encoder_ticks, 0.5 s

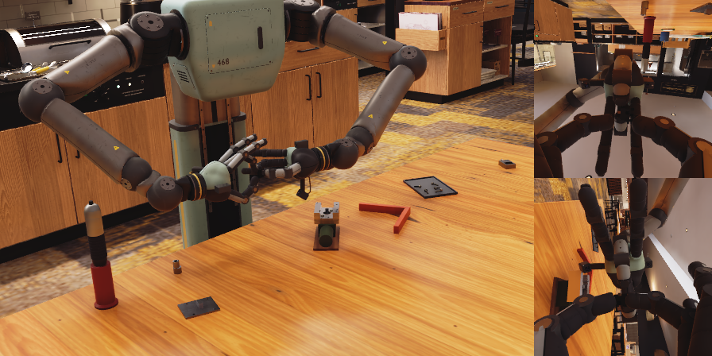R joints 53 69 -90 103 -1 56 52, 445 -145 168, 0 100 -2, 1 2 100, 9, tips 0 -16 129, 23 78 145, 0 10 130, -23 78 145. L joints 70 30 -117 99 25 25 -27, 448 -141 171, -4 -100 2, 100 -4 4, 17, tips 0 18 129, 23 -102 129, 0 -17 130, -23 -103 129. Torso joints 704. Base. Camera 1766 -872 660, -82 47 -32, 51 86 -6
2646,2835,1023,3216,2037,2683,2639,9,0,-16,129,23,78,145,0,10,130,-23,78,145,2849,2393,715,3171,2333,2335,1746,17,0,18,129,23,-102,129,0,-17,130,-23,-103,129,704,0,0,2048

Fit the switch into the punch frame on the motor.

2646,2835,1023,3216,2036,2683,2639,0,0,-10,126,23,79,145,0,3,126,-23,78,146,2849,2393,715,3171,2333,2335,1746,3,0,12,129,23,-103,129,0,-9,130,-23,-102,129,704,0,0,2048
